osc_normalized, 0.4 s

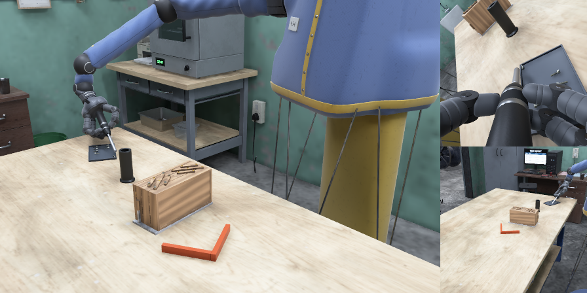R 703 -439 66, -16 88 -44, 78 -16 -60, 16, tips 0 -24 159, 15 18 158, -15 11 160. Base. Camera 939 1100 593, -39 -85 -37, -91 41 0

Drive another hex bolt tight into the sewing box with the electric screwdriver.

[0.029, 0.002, -0.021, -0.008, 0.007, 0.014, 0.99, 0.000, 0.000, 0.000, 0.000, 0.000, 0.000, 0.000, -0.012, -0.003, 0.000, 0.000, 0.000]
